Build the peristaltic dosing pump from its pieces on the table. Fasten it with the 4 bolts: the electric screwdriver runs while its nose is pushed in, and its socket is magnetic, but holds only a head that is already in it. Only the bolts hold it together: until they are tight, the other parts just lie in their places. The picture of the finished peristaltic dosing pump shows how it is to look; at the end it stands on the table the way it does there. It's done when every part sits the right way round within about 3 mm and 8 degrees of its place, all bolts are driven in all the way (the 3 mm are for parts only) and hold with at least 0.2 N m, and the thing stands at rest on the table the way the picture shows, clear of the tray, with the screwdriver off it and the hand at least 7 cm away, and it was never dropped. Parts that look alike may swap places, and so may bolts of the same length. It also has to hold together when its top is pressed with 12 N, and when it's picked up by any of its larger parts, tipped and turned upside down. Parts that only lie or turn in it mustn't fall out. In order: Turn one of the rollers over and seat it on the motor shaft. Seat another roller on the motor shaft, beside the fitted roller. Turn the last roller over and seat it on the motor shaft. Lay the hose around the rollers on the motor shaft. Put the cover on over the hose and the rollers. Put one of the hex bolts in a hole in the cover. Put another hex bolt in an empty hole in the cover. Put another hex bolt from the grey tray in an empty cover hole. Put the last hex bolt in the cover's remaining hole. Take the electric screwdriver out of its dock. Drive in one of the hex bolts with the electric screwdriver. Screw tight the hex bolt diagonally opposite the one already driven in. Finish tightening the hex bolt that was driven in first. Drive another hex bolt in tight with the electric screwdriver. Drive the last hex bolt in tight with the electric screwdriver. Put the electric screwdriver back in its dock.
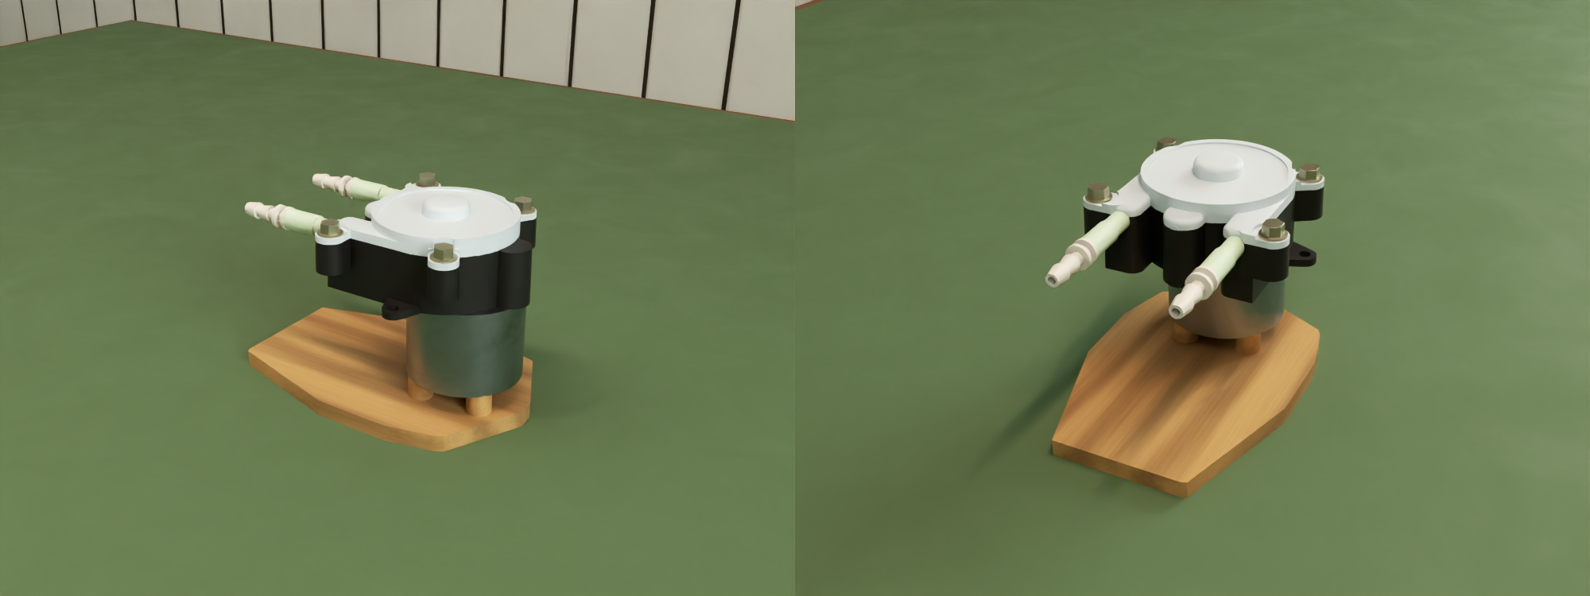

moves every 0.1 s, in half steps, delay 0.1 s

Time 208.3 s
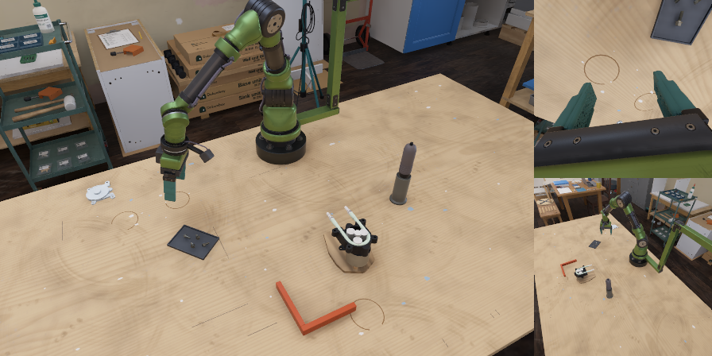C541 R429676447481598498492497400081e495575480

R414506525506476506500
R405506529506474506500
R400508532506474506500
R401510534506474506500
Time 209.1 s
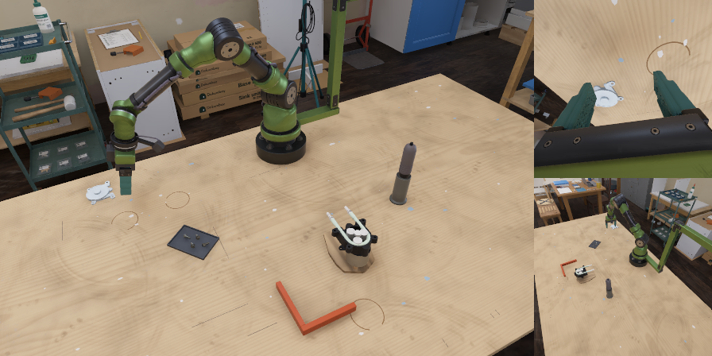C541 R388679460474597498530506405081e470586474

R410504530506476506500e450560477
R425504523506480506500e460562473
R447502514505486504500e474552476
R469500507502492503500e487534482
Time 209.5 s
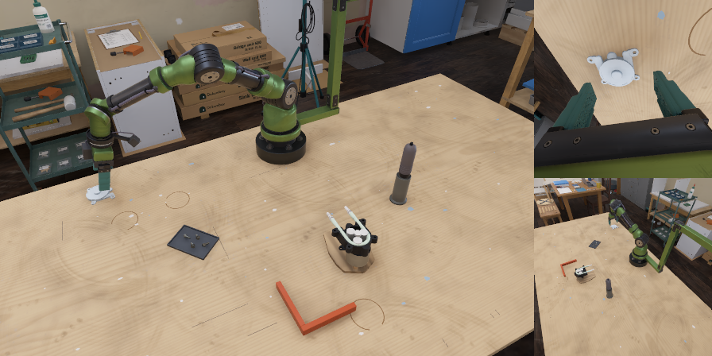C541 R369681466471596498546512412081e459599470

hold
hold
hold
hold
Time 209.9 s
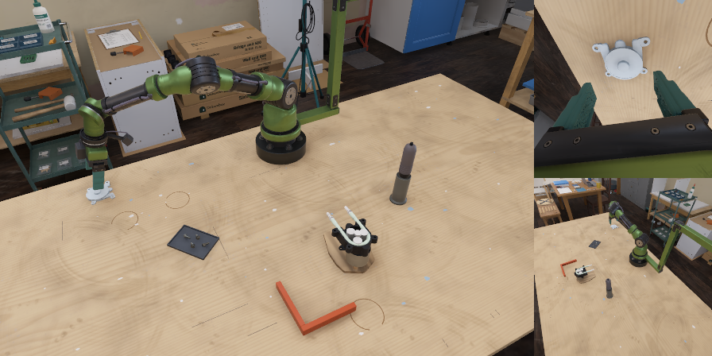C541 R365681467469595498549514414081e458604468

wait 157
R500502500
R497510499496498500500e496508498
R493520500491498501500e493518493
R488532500484500501500e488532489
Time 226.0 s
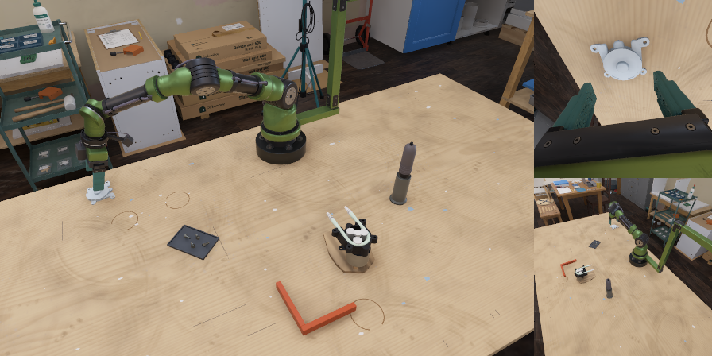C541 R365682467469595496549512414081e457604467

R486540500479500501500e486544485
R486542500482500504500e486546485
R490540499488500503500e489542486
R496532498494500501500e493534488
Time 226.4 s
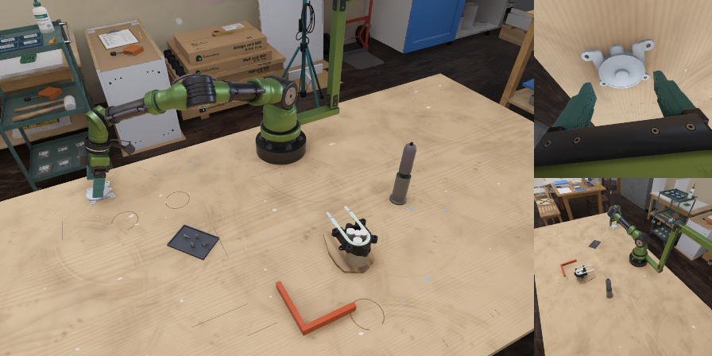C541 R362691467468593483549501413081e454613465

R499522498
R500514500e500518493
hold
R500504500
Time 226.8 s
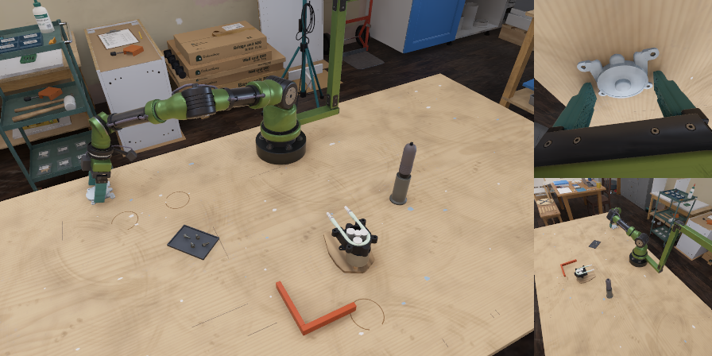C541 R362695467467593482549500413081e453619462

hold
R500500500500500500476
hold
hold
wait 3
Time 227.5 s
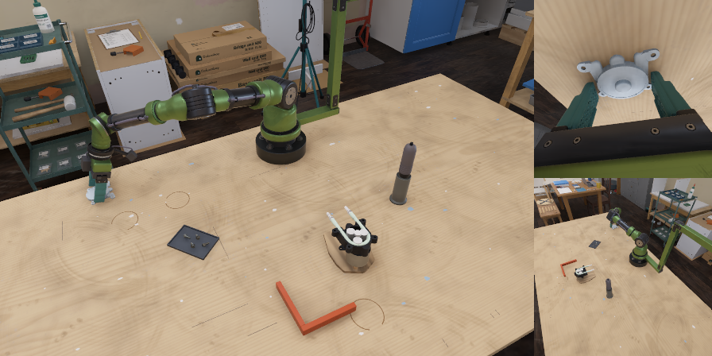C541 R362695467467593482549500413068e453619462

hold
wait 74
R504492500e505506492
R508478497500498500500e513506487
R525470491502494499500
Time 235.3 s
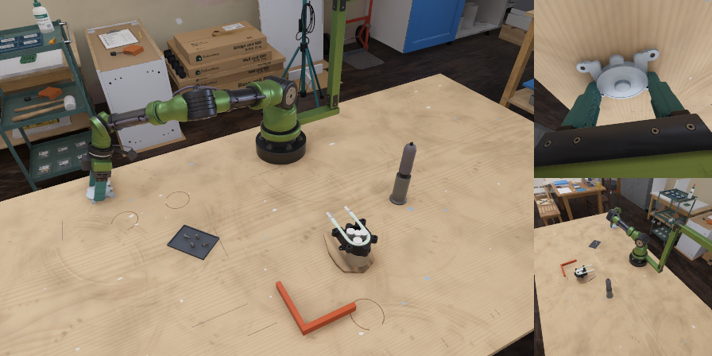C541 R362694467467593482549500413066e454620462

R554470481503488498500e545470477
R568474476503486498500
R562482478502486496500
R550488483502488496500
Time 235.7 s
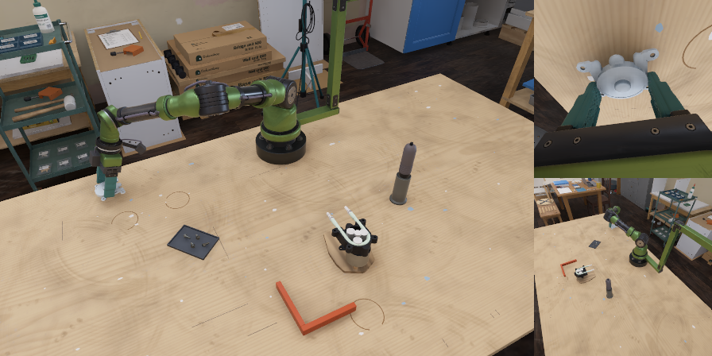C541 R374688463470593481556501417066e463614457

R544494484502490499500
R552494482502488499500
R571492474502484496500
R586490468505482497500
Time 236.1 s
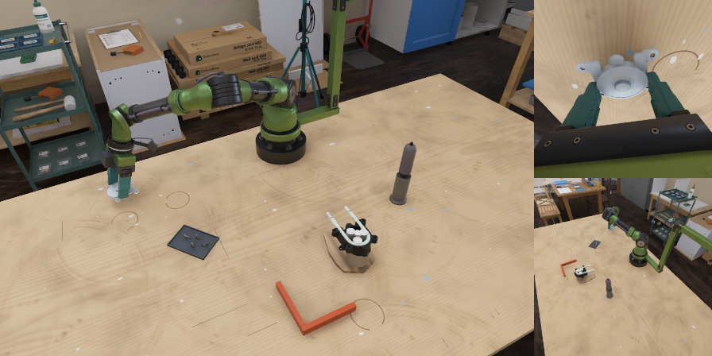C541 R385686459473594479564501423066e471608455

R591488464503480498500
R594486465502478496500
R596484466502478496500
R598484465502478496500
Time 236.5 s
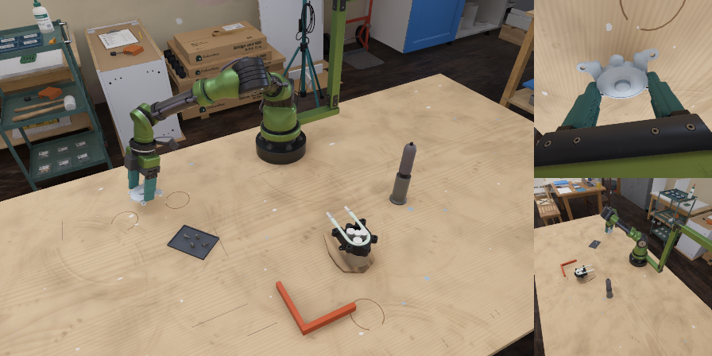C541 R406683451478595478575502434066e487599454

R598486465502478496500e579470514
R589488468502480496500
R572490472502484499500
R554492478502486499500
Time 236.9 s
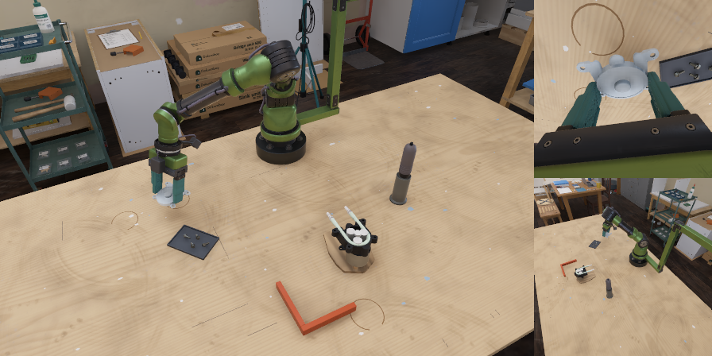C541 R426680444483596476585501447066e504592457

R539494483501490497500
R544494484499490498500
R563492480499486498500e549488519
R581488471502482499500
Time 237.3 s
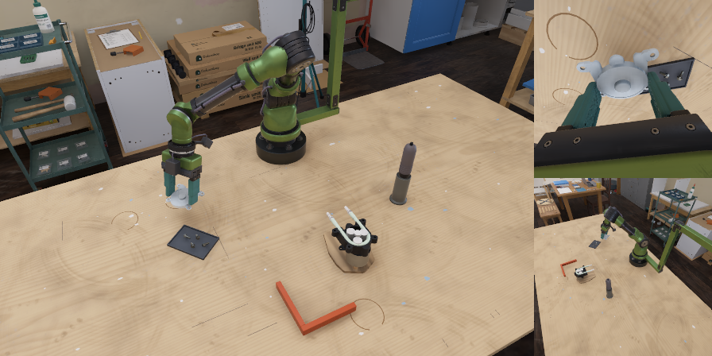C541 R437679440486596475589501454066e512589461

R590486463502480499500
R596488461501478497500
R597488463499478498500
R594486465499480498500e557496538
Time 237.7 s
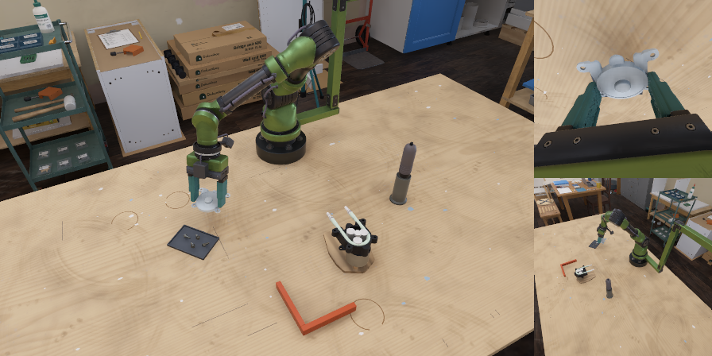C541 R457676432491596474595500469066e527586468

R587486465499480498500
R574488471499482498500
R554490478499486498500
R543492482499490498500
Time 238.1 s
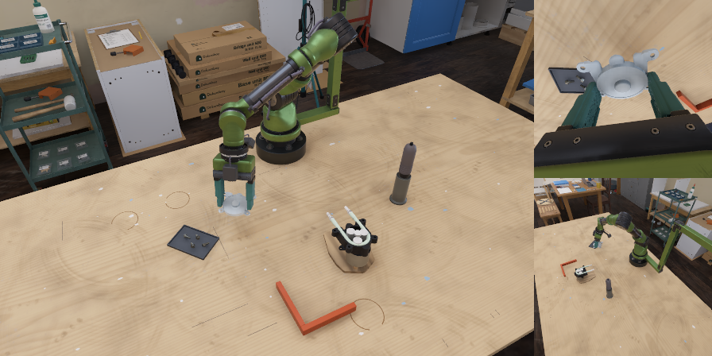C541 R474673425495596472598500482066e538585476

R546494483499490498500
R557492478499486498500e527504521
R576488471499482498500
R589486468497480499500
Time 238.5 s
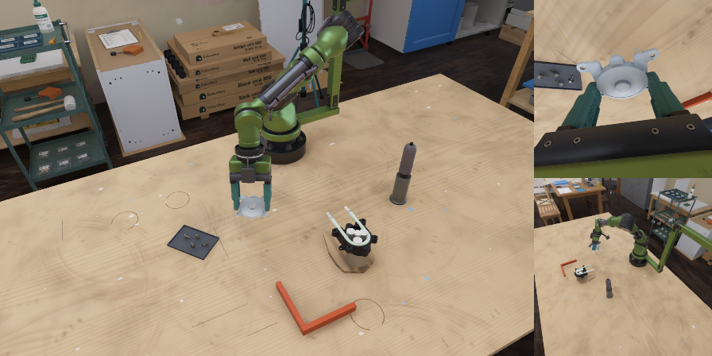C541 R486671421499596471600499492066e542585481

R595486467497478499500
R596486466497478499500e531508530
R601486465496478498500
R600486464494478499500
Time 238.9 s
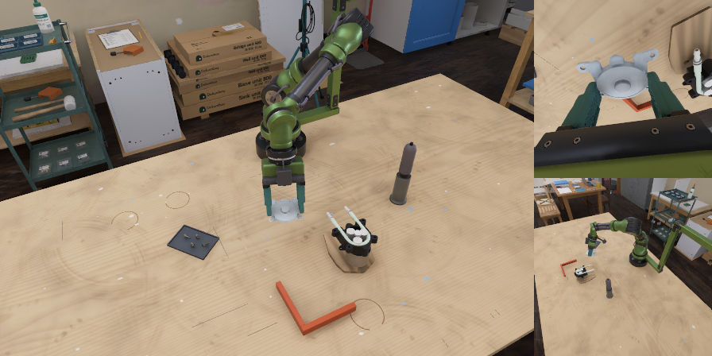C541 R507668414504595469600499508066e550587488

R596484461496478500500e524514516
R596484461496478500500
R598486465494478499500
R593490468494480499500
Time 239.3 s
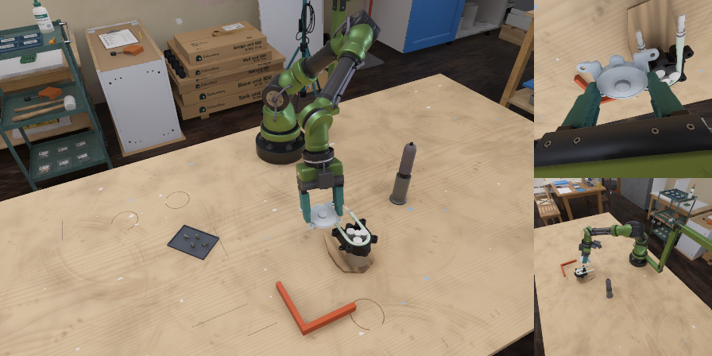C541 R529665405509594467597499525066e555590492

R582492470496482498500e516518499
R562498475497486499500
R538508486497492499500
R517508494497496499500
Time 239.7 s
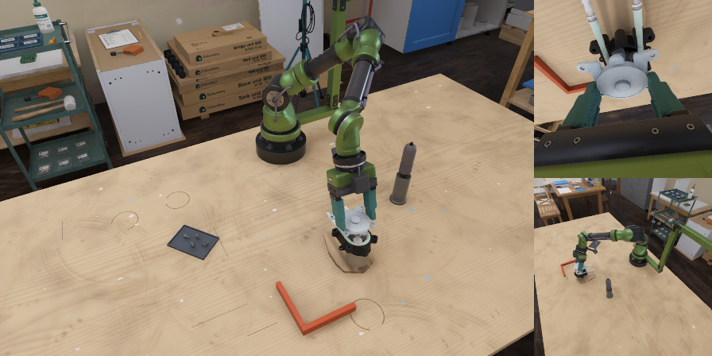C541 R545664399513593466593500536066e558593492

R505504497
hold
hold
hold
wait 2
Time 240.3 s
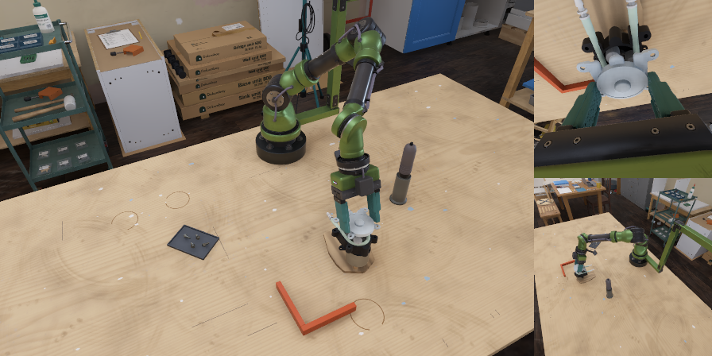C541 R546665399514593465593500537066e559594492

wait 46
R500502500
R500506500
R500508500
R500510500
R499510498
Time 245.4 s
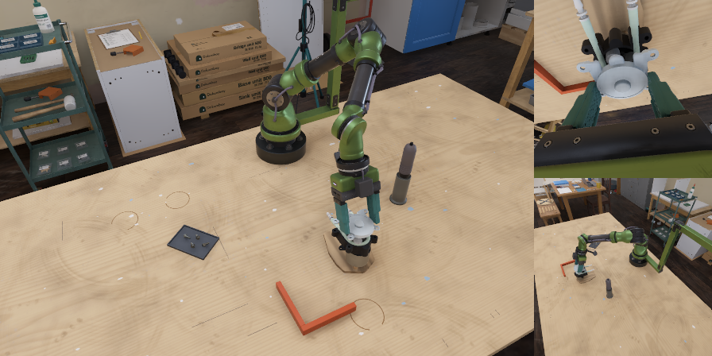C541 R546666399514593465593500537066e559594491

R498510501
R498510501
R500510500
R500510500
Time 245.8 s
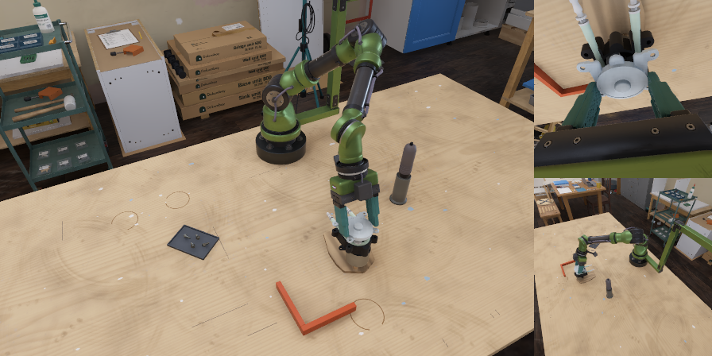C541 R546668399514593465593500537066e559595491

R501510502
R501510502
R500510500500498500500
R500510500
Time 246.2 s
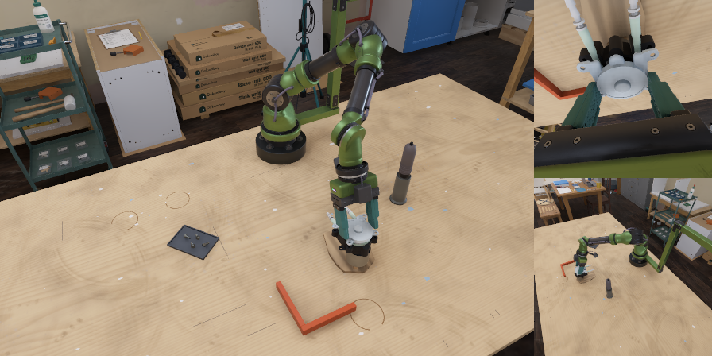C541 R546671399514593466593500537066e560595490

R500510500
R500512500
R499510498
R500508500
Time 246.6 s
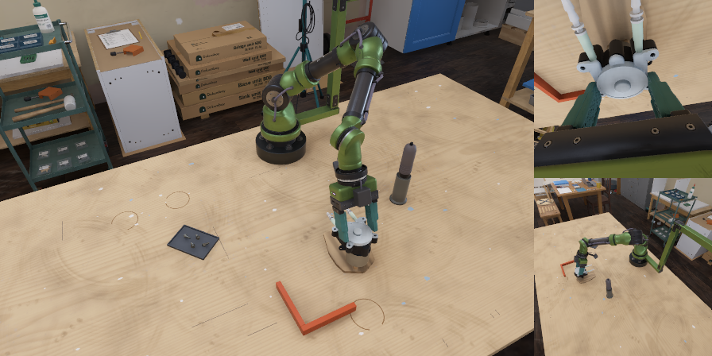C541 R546673399514593466592500538066e560596490

R500504500
R500502500
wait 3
R500502500500500500514
R500502500500500500507
hold
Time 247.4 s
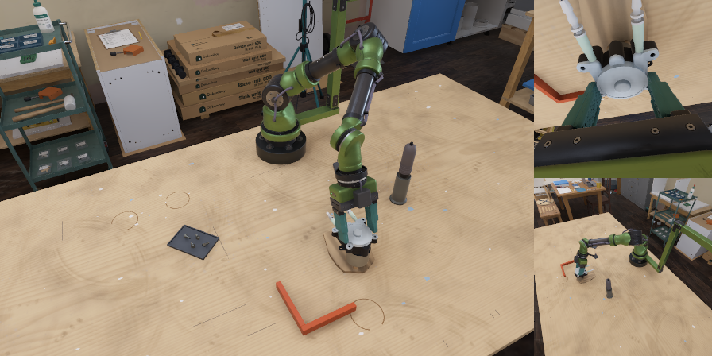C541 R546674399514593465593500538066e560596489

hold
R500492500
R500478500
R502462499e496492509
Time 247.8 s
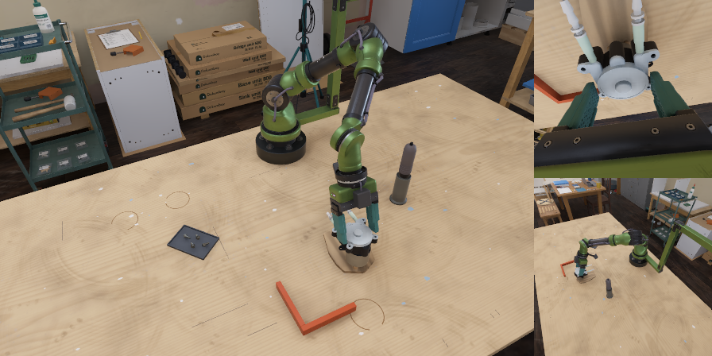C541 R546673399514593466593500538073e560596490

R501448502
R500446500
R500458500
R500476500
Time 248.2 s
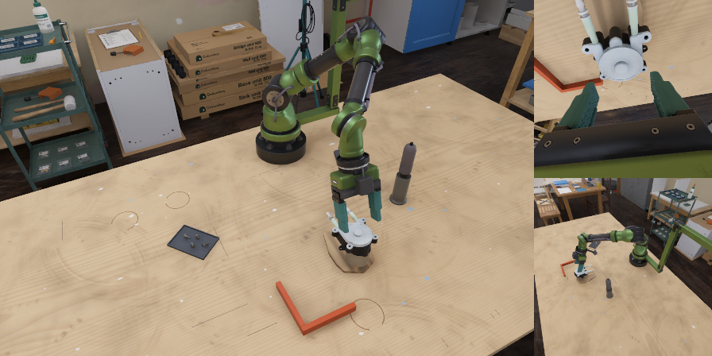C541 R546663399514593465593500538073e558593492

hold
R500498500
hold
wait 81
R491498501501500502495
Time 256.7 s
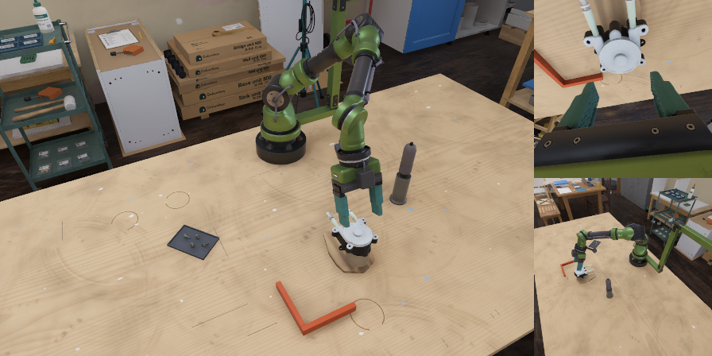C541 R546660399514593465592500538073e557592493

R476498503503500501500
R455498507506500501485
R434498511507500503500e478488483
R416496513508500505488
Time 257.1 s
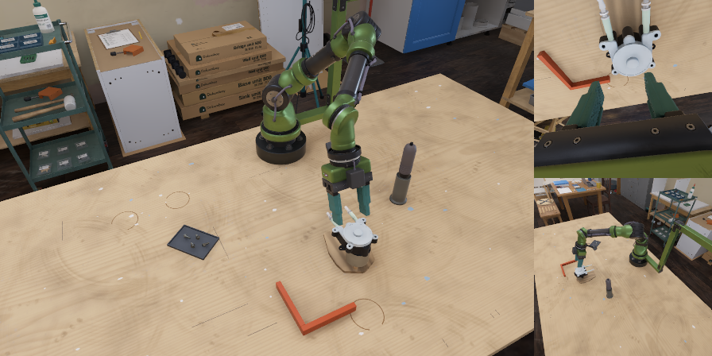C541 R539660400513594468592500538058e555590491

R407496513509500504500
R402496514511500503491
R401496512510500505500e463490467
R403500511510500505492
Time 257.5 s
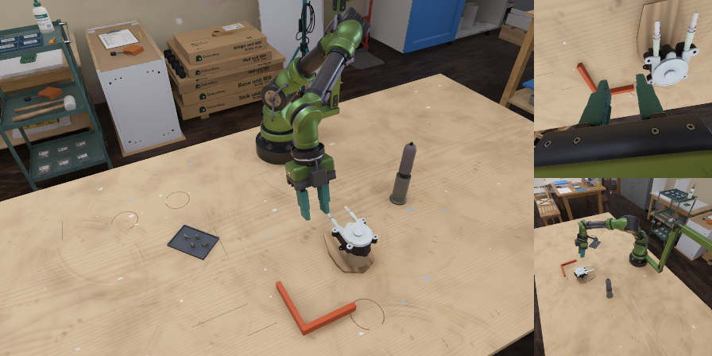C541 R518659403511596475592500538037e547586486

R403504511510500505500
R402508514509500504494
R402510514509500504500e461504461
R404510513510500505496
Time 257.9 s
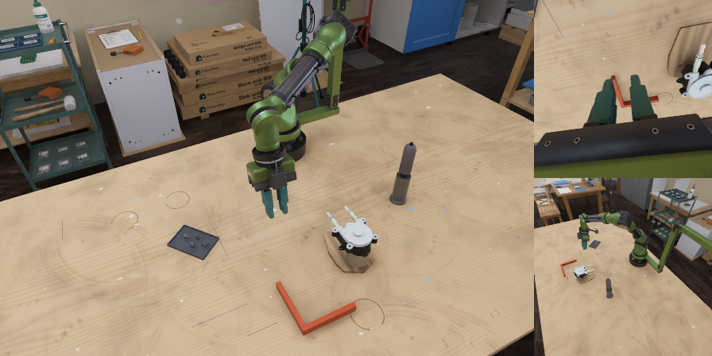C541 R497660406508598482592499538023e538584478

R404508513510500505500
R404510513510500505497
R402514514510502505500e452518457
R402518514509502504500
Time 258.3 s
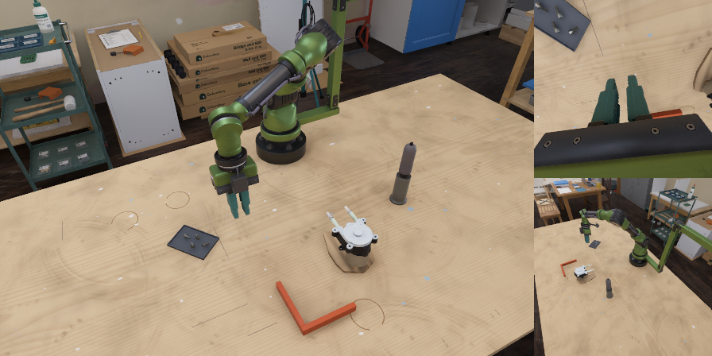C541 R475662408504599490592500538016e528586469

R404520513509500504500
R407518513508500505500e448526462
R415518511508500505500
R433516509507500503500
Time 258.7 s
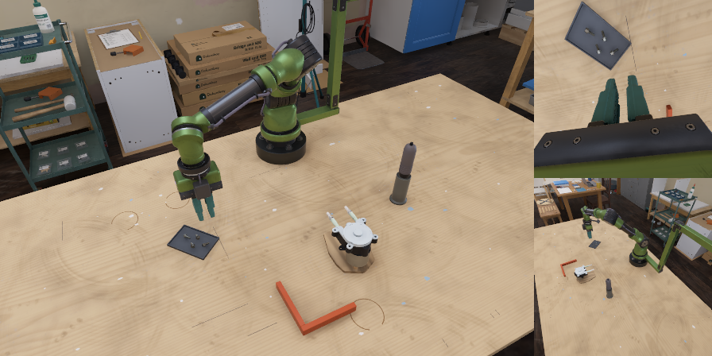C541 R454666411502600497593499538016e516591460

R452512506504500502500
R472506504502500503500
hold
hold
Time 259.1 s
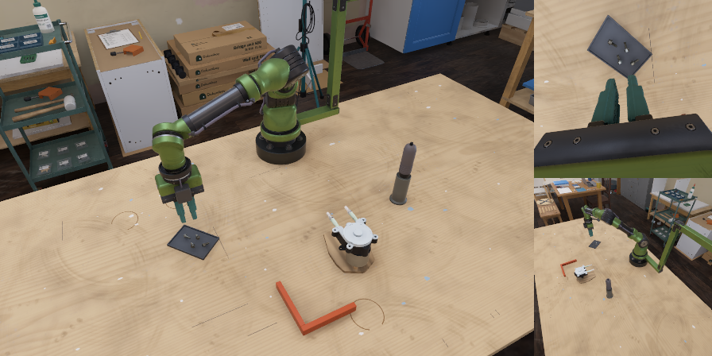C541 R445668413500600500592500538016e508595456

hold
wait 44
R500502500500498500500
R497506502500494500500
R496512505500488500500
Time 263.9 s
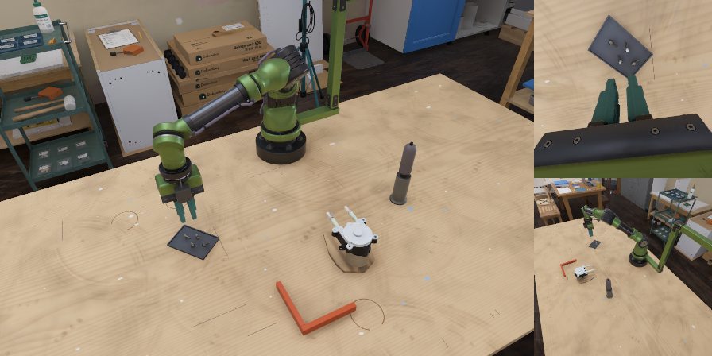C541 R445668412500600500592500539016e509595456

R495518508500480500500
R492524510500472500500
R490528511500466500500
R491532513500464500504e489502497
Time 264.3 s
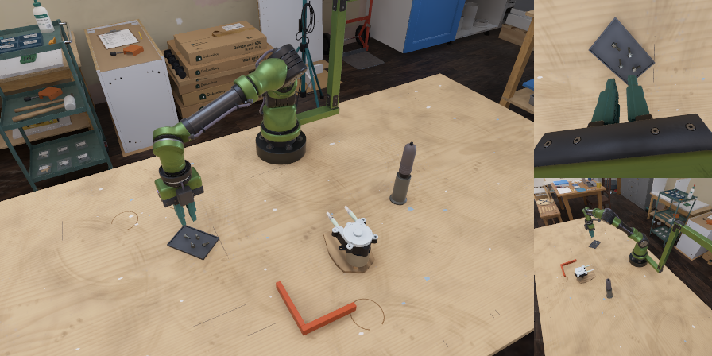C541 R444672414500600500586500552016e507594456

R491534513500464500500
R490534514500464500500
R490532511500464500500
R490532511500464500500
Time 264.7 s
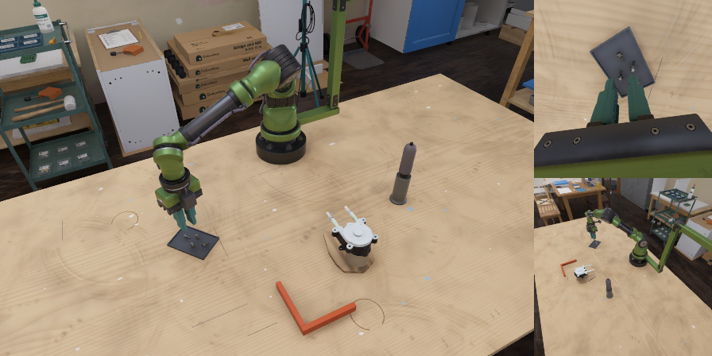C541 R442680417500600500568500573020e504594456

R492530510500466500500
R492526510500472500500
R493520507500480500500e493506497
R496512505500486500503
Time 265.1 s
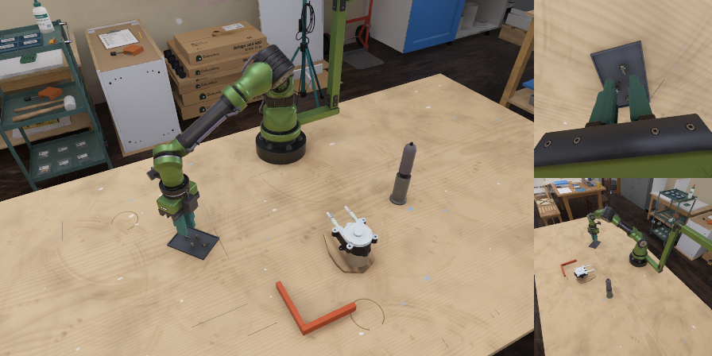C541 R440686419500600500548500588020e500594456

hold
hold
R500500500
R500500500500500500495
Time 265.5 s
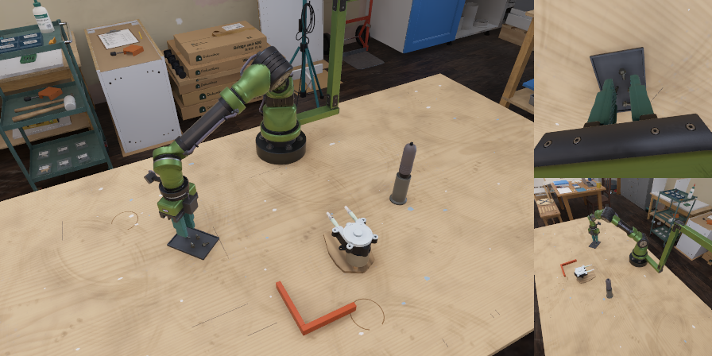C541 R440688420500600500542500591023e499595455

hold
hold
R500500500500500500505
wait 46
R498502501500500500503
R489510505
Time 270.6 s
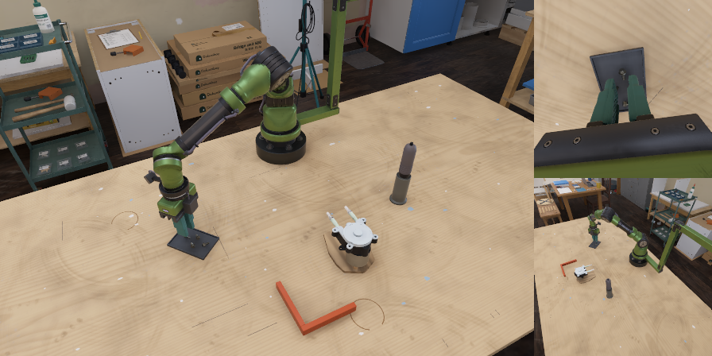C541 R440688420500600500542500591018e499595455

R480518510500498500500
R479524511500496500500
R485526510500496500503
R492520505500498500495
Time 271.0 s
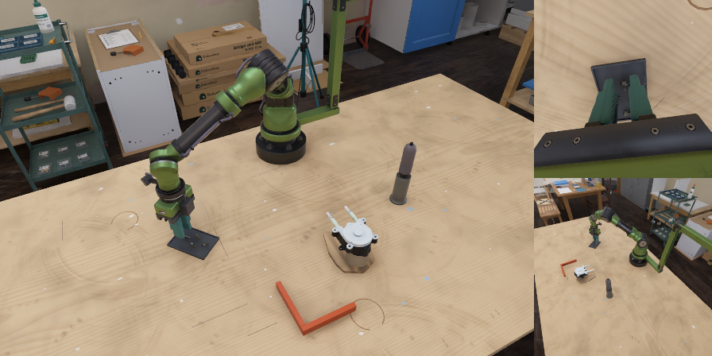C541 R436691421500600500541500591021e496597454

R498516501
R502512499
R500506500
R500502500
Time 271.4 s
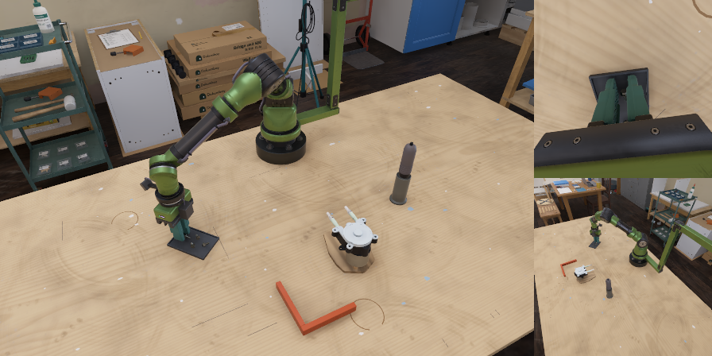C541 R435695422500600500540500592016e495598453

hold
R500500500500500500484
hold
hold
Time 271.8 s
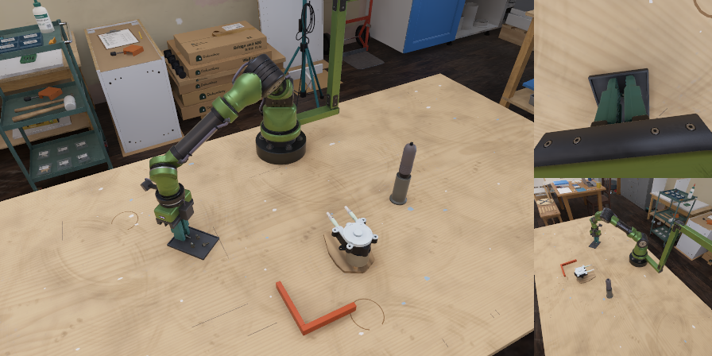C541 R435695422500600500540500592011e495599453

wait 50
R504490500500502500500
R508476497501506497500
R521470496503516493500
R541468493506528487500
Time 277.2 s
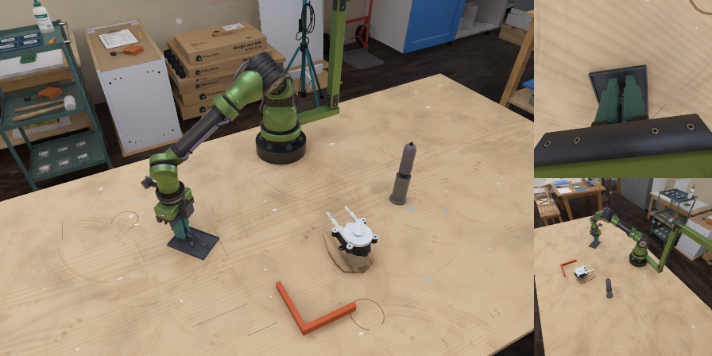C541 R436693422501600500542499591011e495597454

R547472492508532483500e517500497
R541482493509528485500
R536488494509524487500
R532488494507522489500
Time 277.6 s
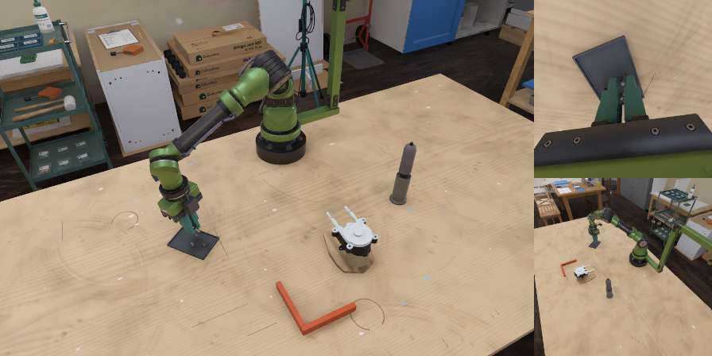C541 R445687420512599505559489580011e499597454

R538488493509526487500
R551484492514534484500
R560482491519540481500
R565480488521542480500
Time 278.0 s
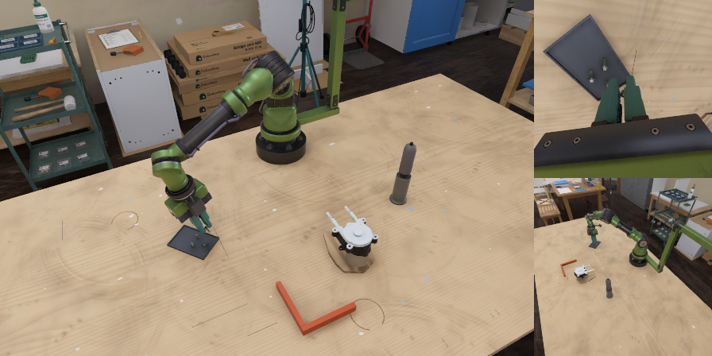C541 R454684419523597508573477564011e500597454

R565482488522540482500e514512492
R562484490523538483500
R551488492519532486500
R535492495514522489500
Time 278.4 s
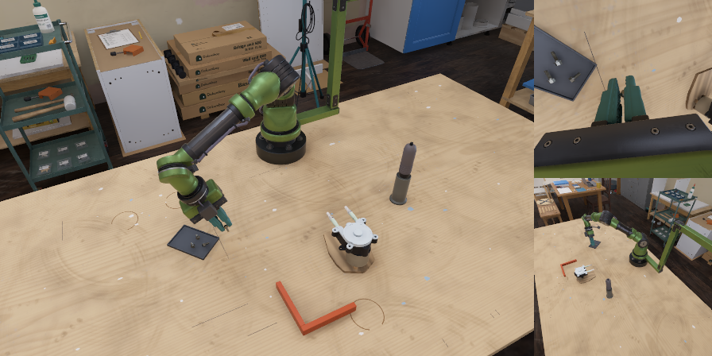C541 R468680416539591514584458534011e503599452

R532492494514518492500
R536490494518522491500
R548488494523526488500
R559486492527532486500
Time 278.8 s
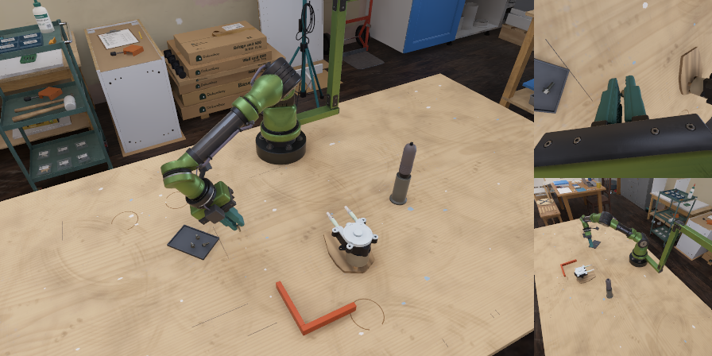C541 R476678415548586518585449513011e504600451

R564484489531534485500e515514490
R563484487535534485500
R556486488535532488500
R549486491529526489500
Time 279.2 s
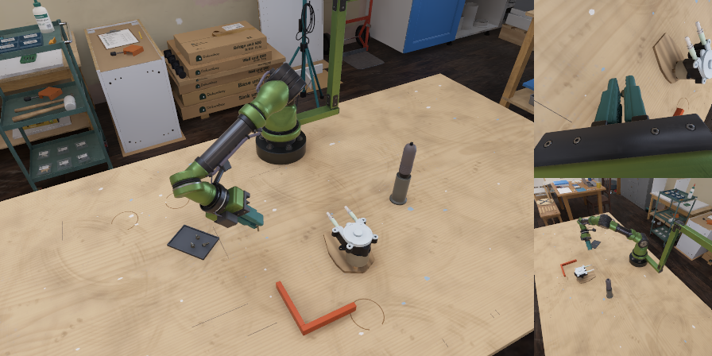C541 R489675413562575523578442479011e506603450

R540488492522520491500
R531492493517514494500
R533492496520514494500
R545488496528520492500e497496502
